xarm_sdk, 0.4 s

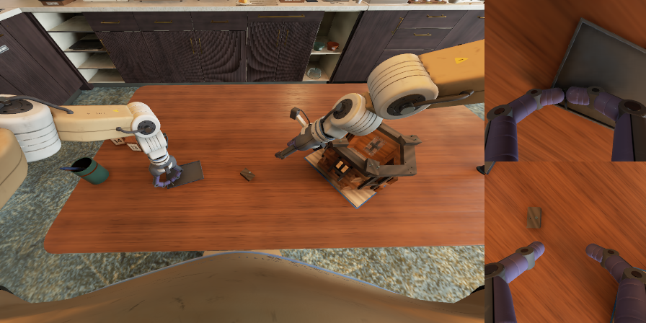R 432 -140 182, 35 35 -87, 71 -71 0, 48, tips 0 -33 146, 0 32 146. L 400 291 5, -8 9 -99, 70 -71 -12, 1, tips 0 9 130, 0 -9 130. Base. Head 0 55. Camera 94 0 596, 57 0 -82, 0 -100 0
right.set_servo_cartesian([431.6, -140.2, 181.6, 179.9, -29.4, 45.2])
right.set_gripper_position(324)
right.move_thumb(0.0, -32.6, 145.6)
right.move_index(0.0, 32.1, 146.2)
left.set_servo_cartesian([400.1, 291.4, 4.8, -173.0, -0.2, 44.5])
left.set_gripper_position(9)
left.move_thumb(0.0, 9.0, 130.2)
left.move_index(0.0, -8.9, 130.3)
base.move(0.0, 0.0, 0.0)
head.move(0.0, 55.1)

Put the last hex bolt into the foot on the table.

right.set_servo_cartesian([431.7, -140.3, 181.6, 179.8, -29.4, 45.2])
right.set_gripper_position(327)
right.move_thumb(0.0, -32.7, 145.6)
right.move_index(0.0, 32.6, 146.2)
left.set_servo_cartesian([410.8, 280.1, 3.5, -172.9, -0.2, 44.5])
left.set_gripper_position(0)
left.move_thumb(0.0, 5.5, 128.0)
left.move_index(0.0, -3.3, 127.1)
base.move(0.0, 0.2, 0.0)
head.move(0.1, 55.1)
